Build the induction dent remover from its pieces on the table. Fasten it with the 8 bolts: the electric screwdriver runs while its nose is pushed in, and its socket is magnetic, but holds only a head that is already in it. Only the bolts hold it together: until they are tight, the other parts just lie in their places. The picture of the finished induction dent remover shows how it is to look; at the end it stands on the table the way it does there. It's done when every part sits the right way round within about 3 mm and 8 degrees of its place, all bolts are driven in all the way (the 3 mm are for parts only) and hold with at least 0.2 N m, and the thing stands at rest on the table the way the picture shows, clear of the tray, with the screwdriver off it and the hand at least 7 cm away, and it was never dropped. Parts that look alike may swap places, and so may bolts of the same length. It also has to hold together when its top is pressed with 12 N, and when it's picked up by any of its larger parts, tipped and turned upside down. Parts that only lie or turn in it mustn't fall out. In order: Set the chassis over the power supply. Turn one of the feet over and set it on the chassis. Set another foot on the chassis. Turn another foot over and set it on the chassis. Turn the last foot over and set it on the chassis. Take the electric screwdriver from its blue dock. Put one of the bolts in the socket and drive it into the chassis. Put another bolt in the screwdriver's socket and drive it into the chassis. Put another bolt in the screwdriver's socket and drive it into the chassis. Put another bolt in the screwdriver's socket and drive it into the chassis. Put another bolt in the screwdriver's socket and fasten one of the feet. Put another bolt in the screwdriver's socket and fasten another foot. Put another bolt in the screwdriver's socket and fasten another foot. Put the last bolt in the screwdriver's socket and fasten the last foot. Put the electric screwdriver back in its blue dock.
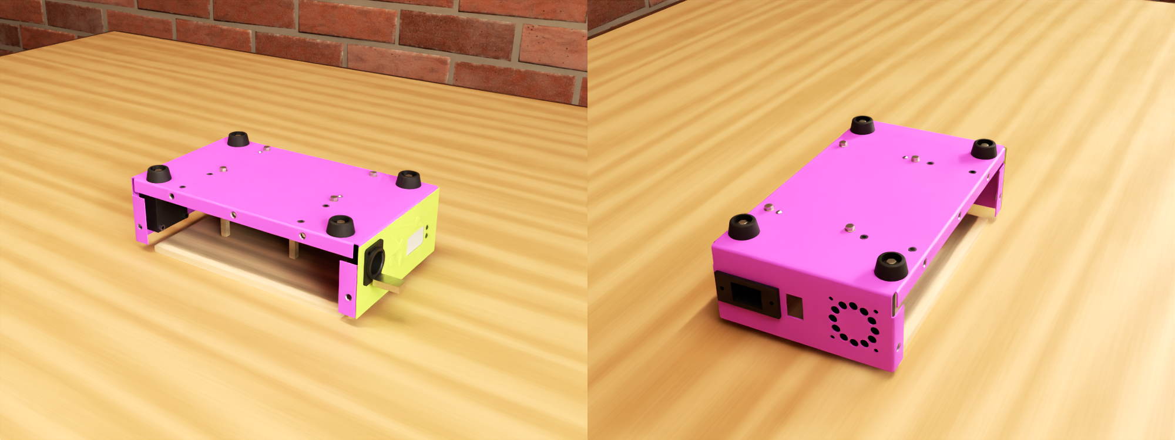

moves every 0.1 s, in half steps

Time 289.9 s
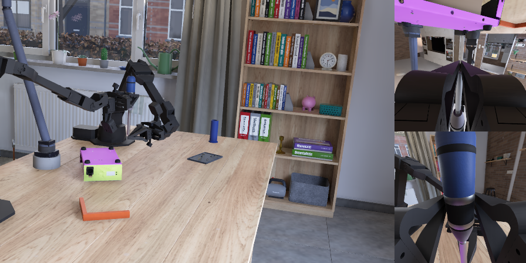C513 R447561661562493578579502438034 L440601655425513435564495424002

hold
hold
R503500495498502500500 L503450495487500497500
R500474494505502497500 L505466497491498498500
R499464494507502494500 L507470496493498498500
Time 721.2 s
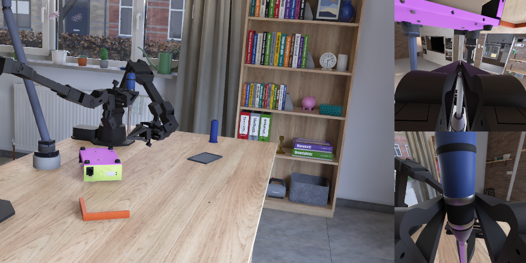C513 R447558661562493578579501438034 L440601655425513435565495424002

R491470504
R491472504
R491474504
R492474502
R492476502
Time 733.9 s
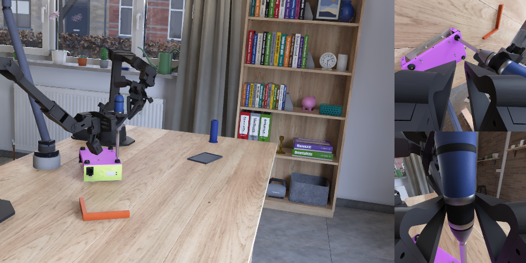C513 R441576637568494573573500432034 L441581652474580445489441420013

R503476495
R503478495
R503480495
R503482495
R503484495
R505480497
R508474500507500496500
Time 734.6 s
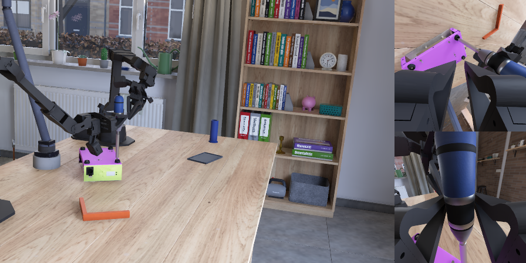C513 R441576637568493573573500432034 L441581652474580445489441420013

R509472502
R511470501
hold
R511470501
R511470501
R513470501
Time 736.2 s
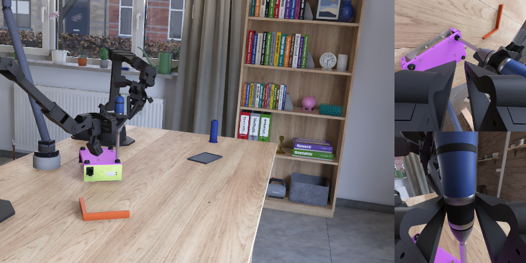C513 R442577637568493573573501432034 L441581652474580445489441420013

hold
hold
hold
hold
hold
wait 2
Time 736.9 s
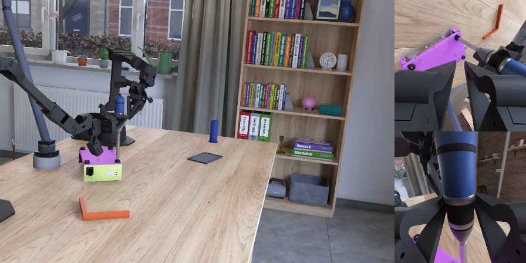C513 R442576637568493573573501432034 L441581652474580445489441420013

hold
hold
hold
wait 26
R508472500
hold
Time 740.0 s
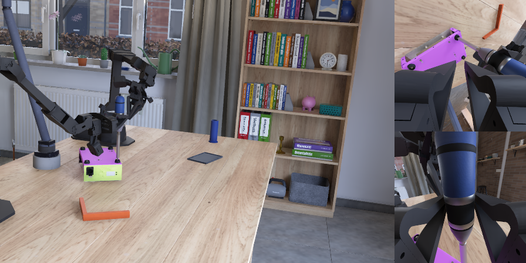C513 R442577637568493573573501432034 L441581652474580445489441420013

R505470497
R500466492
R500464490
hold
hold
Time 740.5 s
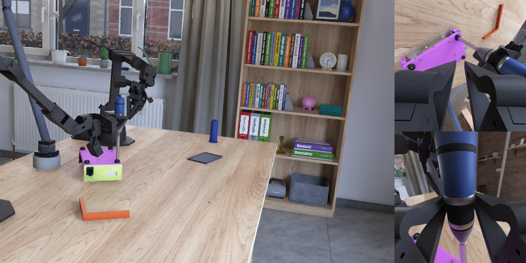C513 R442577637568494573573501432034 L441581652474580445489441420013

hold
R503462495
R508464500
R511466501
R511466503
R512466505
hold
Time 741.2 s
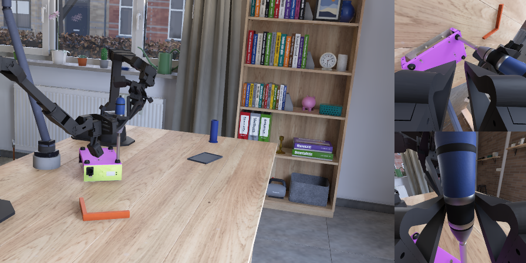C513 R443578637568494573573501432034 L441581652474580445489441420013

R506460499
R502456493
R500454492
R500454490
R500454490
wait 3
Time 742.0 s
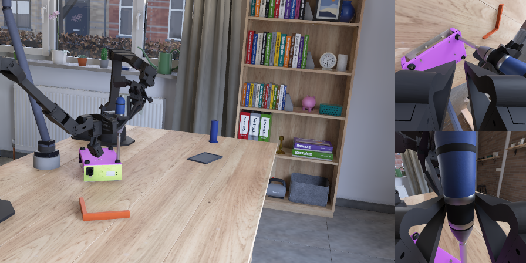C513 R443578637568494573573501432034 L441581652474580445489441420013

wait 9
R500458494
R502464500
R505468505
R503470505507500494500
R504474507
hold
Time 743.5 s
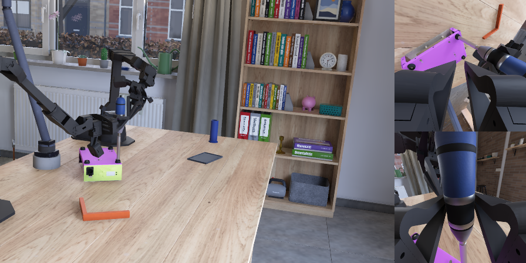C513 R443578637568494573573501432034 L441581652474580445489441420013

hold
R504472507
hold
R504468509
R502468508
R497464503
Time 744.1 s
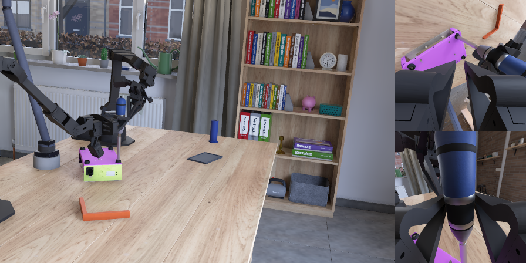C513 R443578637568494573573501432034 L441581652474580445489441420013

R494462500
R491460498
hold
R489462497
R491462498
R495466503
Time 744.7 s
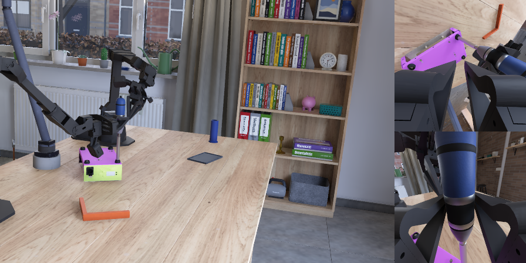C513 R443578637568495573573501432034 L441581652474580445489441420013

R500468506
R502468508
R502468510
R503468512
hold
R497464505
R492462502
R492462500
hold
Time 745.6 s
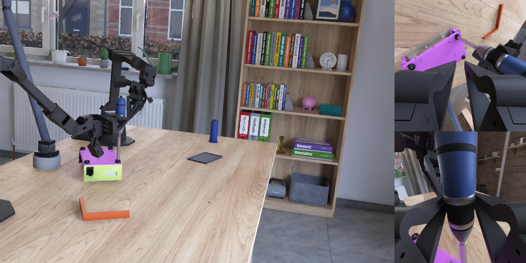C513 R443578637569494573573501431034 L441581652474580445489441420013

hold
hold
R492462500
hold
hold
R492462500
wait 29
R492460500
hold
hold
hold
hold
R492460500
hold
R492462502
R495466505
R498468509
R500468510
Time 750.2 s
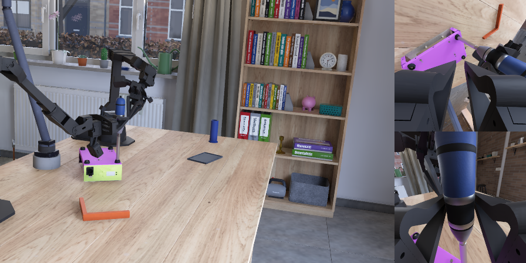C513 R443578637569495573573501431034 L441581652474580445489441420013

hold
R503468512
R500468510
R495464505506498492500
R490462502
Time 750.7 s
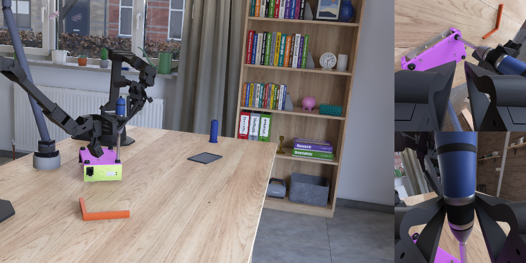C513 R443578637569495573573501431034 L441581652474580445489441420013

R490460500
R489460499 L498474499
R489460497
R491462498
R497468505507498494500
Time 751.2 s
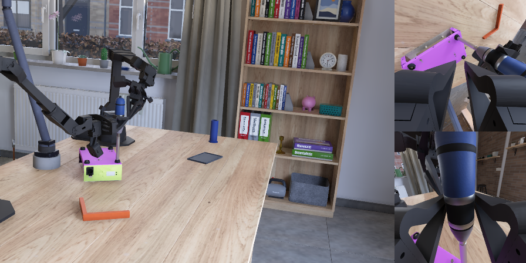C513 R442578637568494573573501432034 L441581652474580445489441420013

R500470508
R502470510
hold
hold
hold
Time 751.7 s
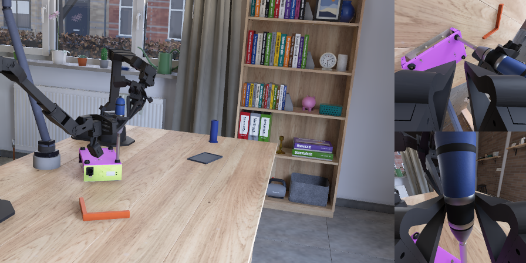C513 R442578637568494573573501432034 L441581652474580445489441420013

hold
hold
hold
hold
hold
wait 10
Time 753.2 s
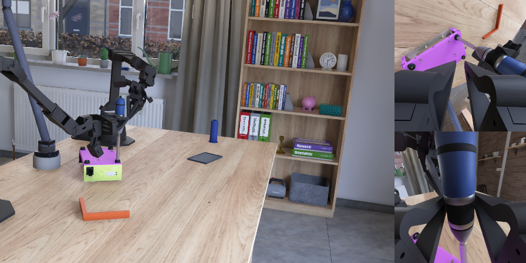C513 R442578637568494573573501432034 L440581652474580445489441420013

hold
hold
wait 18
R500470508
R500472508
R500478508505498497500
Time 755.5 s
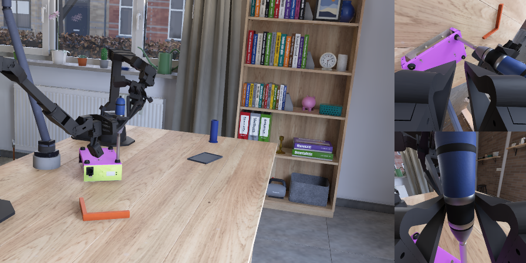C513 R442578638568494573573501432034 L440581652474580445489441420013

R500486508503498497500
R500494508502498500500
R500502506500500502500
R500508506499500502500
R500514506499500504500
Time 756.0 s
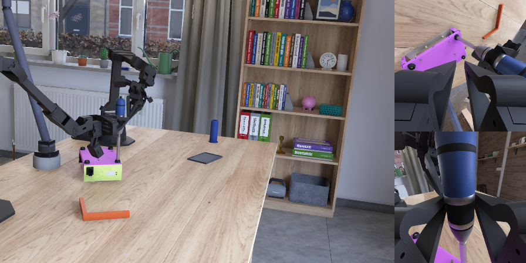C513 R443579638568495573573501432034 L440581652474580445489441420013

R498520507497498505500
R498522507495498505500
hold
hold
hold
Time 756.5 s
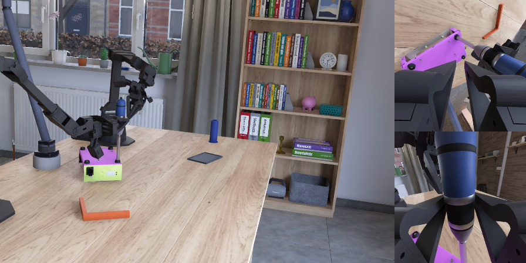C513 R443580638568496573573501432034 L440581652474580445489441420013

hold
hold
hold
hold
hold
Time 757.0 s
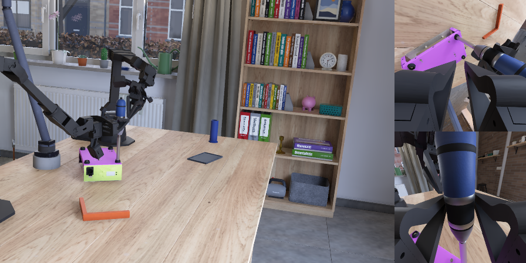C513 R443580638568496573573501432034 L440581652475580445489441420013

hold
hold
hold
hold
hold
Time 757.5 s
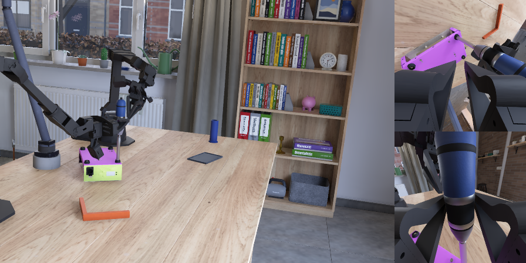C513 R443580638568496573573501432034 L440581652475580445489441420013

hold
hold
hold
hold
hold
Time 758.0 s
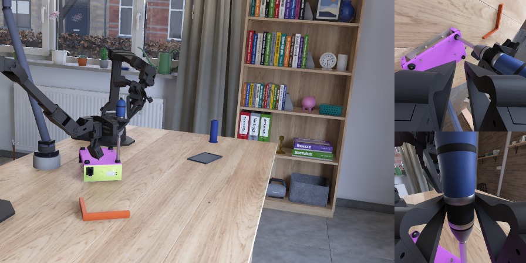C513 R443580638568496573573501432034 L440581652475580445489441420013

hold
hold
hold
hold
hold
